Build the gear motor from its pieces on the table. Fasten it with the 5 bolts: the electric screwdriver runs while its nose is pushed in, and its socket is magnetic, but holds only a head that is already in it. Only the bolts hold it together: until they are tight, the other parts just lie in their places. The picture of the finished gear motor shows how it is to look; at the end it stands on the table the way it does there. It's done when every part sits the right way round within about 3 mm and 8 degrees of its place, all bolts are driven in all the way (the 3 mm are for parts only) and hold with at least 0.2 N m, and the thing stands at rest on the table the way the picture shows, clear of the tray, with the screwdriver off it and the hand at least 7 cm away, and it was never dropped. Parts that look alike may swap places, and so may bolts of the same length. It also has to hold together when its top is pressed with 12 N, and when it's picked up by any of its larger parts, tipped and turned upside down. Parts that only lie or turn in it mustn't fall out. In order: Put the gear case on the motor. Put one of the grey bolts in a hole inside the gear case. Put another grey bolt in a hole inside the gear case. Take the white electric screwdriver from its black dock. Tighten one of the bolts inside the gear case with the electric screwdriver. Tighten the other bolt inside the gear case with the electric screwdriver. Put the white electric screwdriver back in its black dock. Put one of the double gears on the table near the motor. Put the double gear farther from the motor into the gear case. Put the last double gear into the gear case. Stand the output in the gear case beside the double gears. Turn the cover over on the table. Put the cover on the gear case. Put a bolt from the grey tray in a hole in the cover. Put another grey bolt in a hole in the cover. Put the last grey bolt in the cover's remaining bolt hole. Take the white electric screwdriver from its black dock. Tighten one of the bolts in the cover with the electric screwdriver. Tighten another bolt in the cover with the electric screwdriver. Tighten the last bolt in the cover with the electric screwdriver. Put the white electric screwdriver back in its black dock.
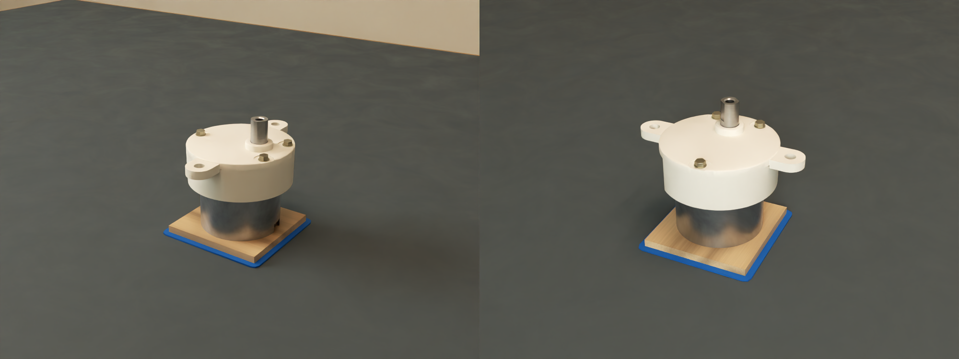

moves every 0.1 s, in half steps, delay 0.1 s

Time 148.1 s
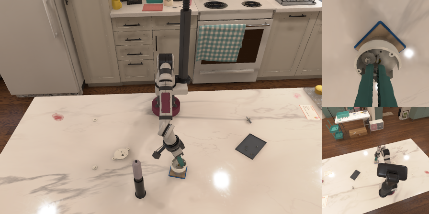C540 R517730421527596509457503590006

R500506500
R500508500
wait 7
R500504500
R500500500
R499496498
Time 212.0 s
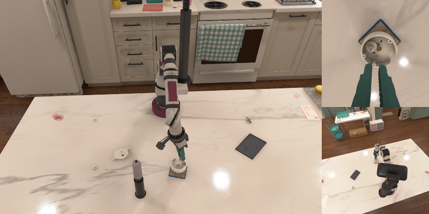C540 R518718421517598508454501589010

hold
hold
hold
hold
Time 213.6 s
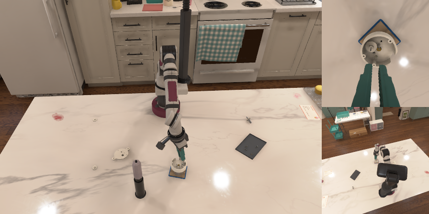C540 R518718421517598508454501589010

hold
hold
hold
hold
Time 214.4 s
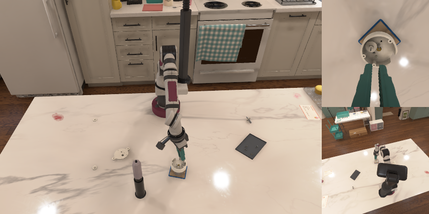C540 R518718421517598508454501589010

hold
hold
hold
hold
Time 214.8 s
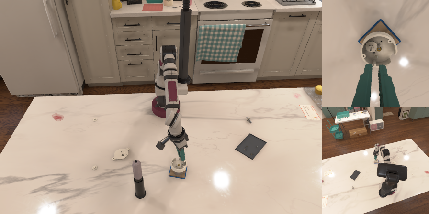C540 R518718421517598508454501589010

hold
hold
hold
hold
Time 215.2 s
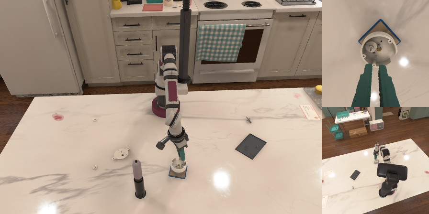C540 R518718421517598508454501589010

hold
hold
hold
hold
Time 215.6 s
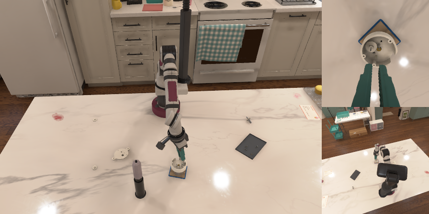C540 R518718421517598508454501589010

hold
hold
hold
R502500499
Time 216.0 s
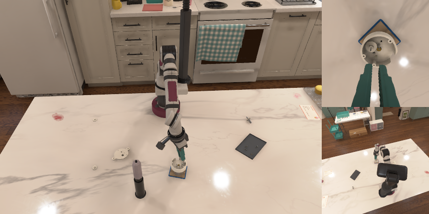C540 R518718421517598508454501589010

R510498502
R523496509501500502500
R547496518501500504500
R569496526499502506505
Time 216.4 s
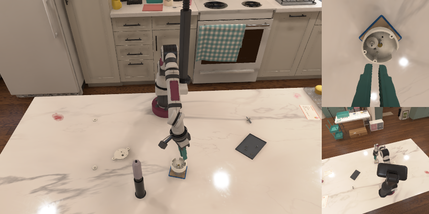C540 R521718422516598508454500589010

R585496533499502506500
R593496537499502506500
R597502539
R599506537500500503500
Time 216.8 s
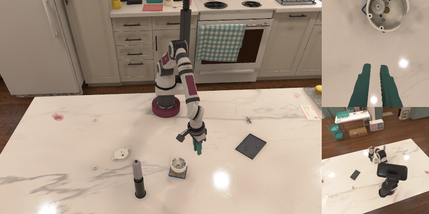C540 R538717429511599507455499589015

R599510537498500504500
R597512539498502504500
R596514540498502504500
R594516541498502504500
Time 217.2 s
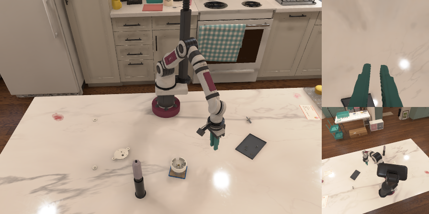C540 R558719437508600506456498590015

R595518538498502504500
R595518536497504503500
R596520534497504503500
R593522534497504503500
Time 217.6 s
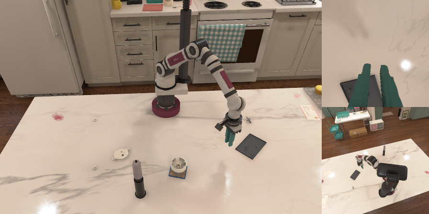C540 R577723445504600504458498591015

R592526535497504503500
R591530534497506503500
R585534533
R574536532497504500500
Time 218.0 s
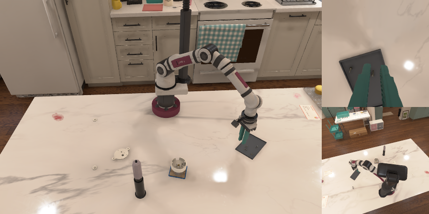C540 R596728452500600502461499592015

R549532521497504500500
R523526509
R506516501
R502508499
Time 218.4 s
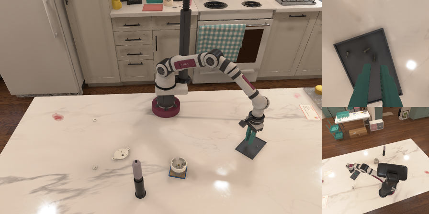C540 R604734456500600500463500593015

hold
hold
hold
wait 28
R500504500500500500496
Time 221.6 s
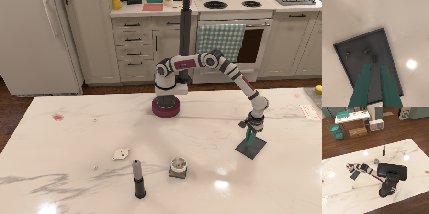C540 R604735455500600500463500593015

R499520498
R500534497
R502534499
R504526499
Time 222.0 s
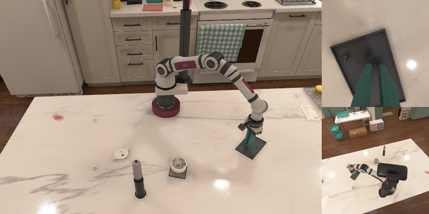C540 R604739455500600501463500593011

R503514500
hold
R500502500500500500489
hold
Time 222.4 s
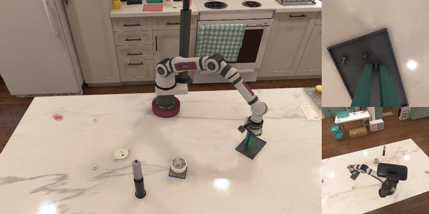C540 R604742455500600500463500593011

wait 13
R500500500
R500494500
R500486500500496500500
R500482500500482500500
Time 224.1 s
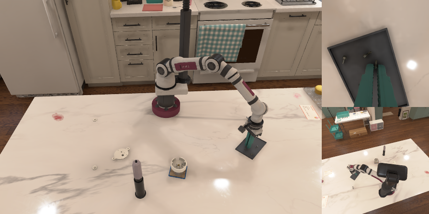C540 R604741455500600500463500593006

R503484500500470500500
R504488499500460500500
R503490497500452500500
R503496497500446500500
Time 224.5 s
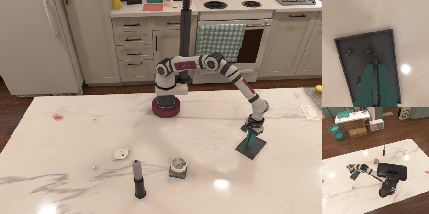C540 R605738455500600500446500584006

R503498497500444500500
R505500496500446500500
R505502496500450500500
R503508497500456500500
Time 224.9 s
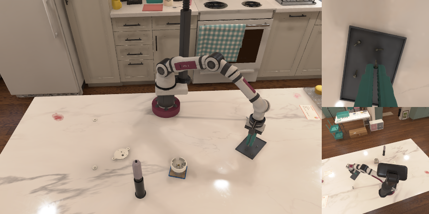C540 R606737454500600500418500558006

R503512500500464500500
R503516500499476498500
R502516499499486498500
R502514499
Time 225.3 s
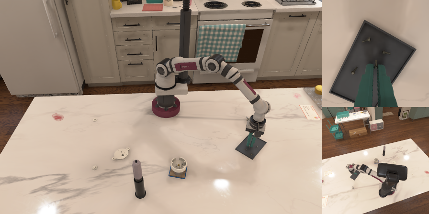C540 R606740454500600500406500535006

R502508499500498500500
hold
hold
hold
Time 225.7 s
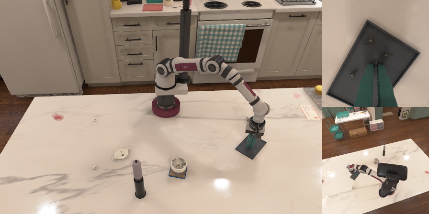C540 R606742454500600500405500532006

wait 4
R500500500500500500514
R500500500500500500508
hold
hold
hold
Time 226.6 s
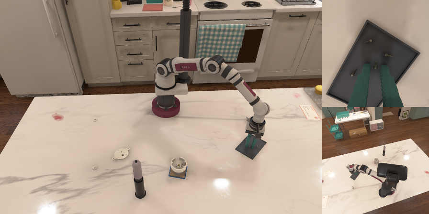C540 R606742454500600500405500532014

hold
R500496500
R500474500
R498454501
R498464501
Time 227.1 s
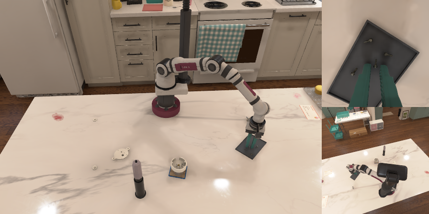C540 R606740454500600500405500532014

R500486500
R500498500501500502500
hold
hold
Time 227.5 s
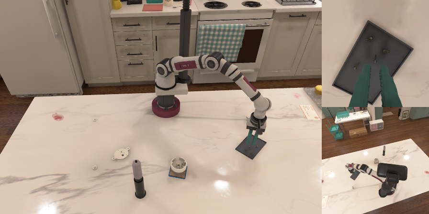C540 R606735454500600500405500532014

hold
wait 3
R500500500496500501500
R502500499490500503500
R500498497480500507500
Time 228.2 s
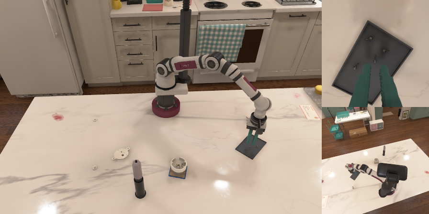C540 R606735454499600498405500532014

R499498496466500513500
R498496494454500517500
R498494494449500519500
R499490496447500518500
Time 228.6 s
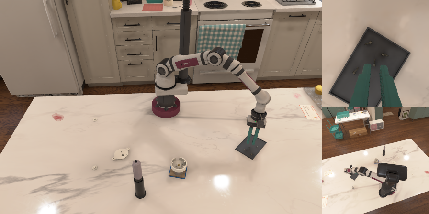C540 R606735453490596474405499532014

R499490496447498518500
R499490496446498519500
R499490496446500519500
R499490498446500519500
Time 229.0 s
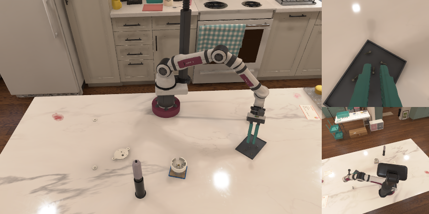C540 R605733452480578441405499532014

R499492498447500518500
R500494500449500517500
R500498500453500516500
R501504502463500512500
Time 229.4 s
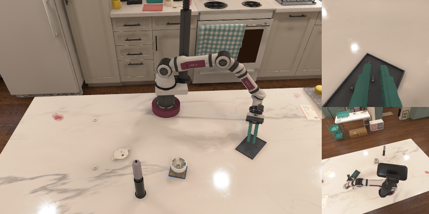C540 R605731452472550418405500532014

R501514502480500507500
R500516500
hold
hold
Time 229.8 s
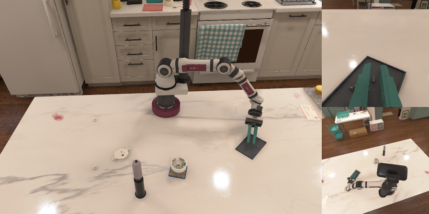C540 R606733452470538412405500533014

hold
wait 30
R500508500500502500497
R501526502500504500500
R501534502500506500507
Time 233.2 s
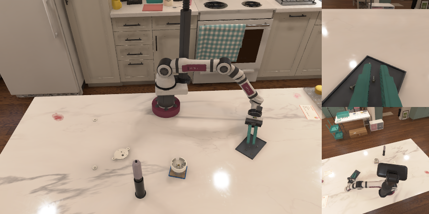C540 R606734452470538413406500533014

R501530502
R500520500
R499512498
R499506496
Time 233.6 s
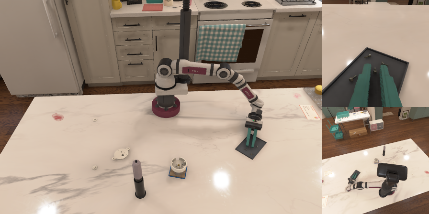C540 R606740452467538413406500535014

hold
hold
hold
hold
hold
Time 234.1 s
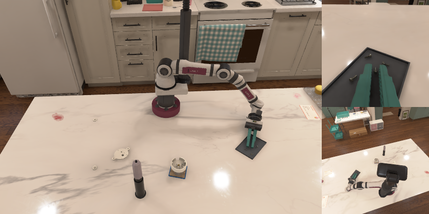C540 R606740452467537413406500535011

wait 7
R497506500503502500489
hold
hold
hold
hold
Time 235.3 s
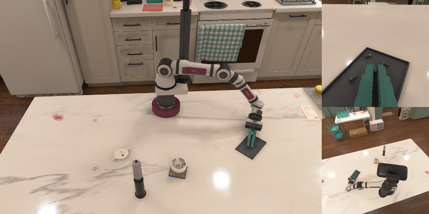C540 R606740452467537413407500536006

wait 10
R497500500
R497490500
R492476496501504494500
R481462493498512488500
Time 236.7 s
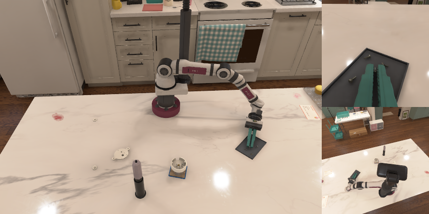C540 R605739452467538414407500536006

R467458488498522478500
R453462484498530470500
R443468482496538464500
R438474479495544460500
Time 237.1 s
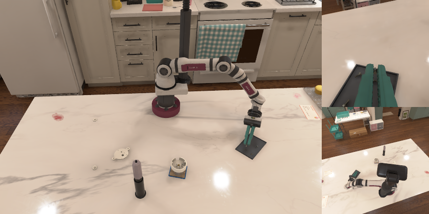C540 R598731449461544419415516550006

R438478482493546457500
R439480483491548458500
R442482486489548459500
R443484485488550461500
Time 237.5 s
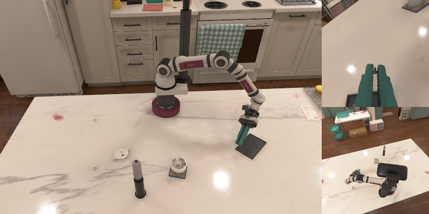C540 R586726445451553431443541571006

R445484484489550462500
R445484484488550463500
R447486487486550465500
R450488487485550466500
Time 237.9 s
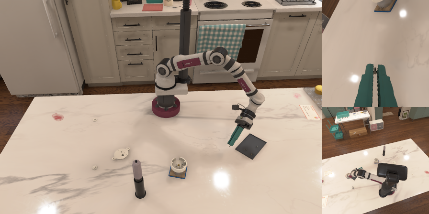C540 R575723442445562444483558580006

R452488486485552466500
R450486484484552469500
R450486484483552470500
R452488486484552472500
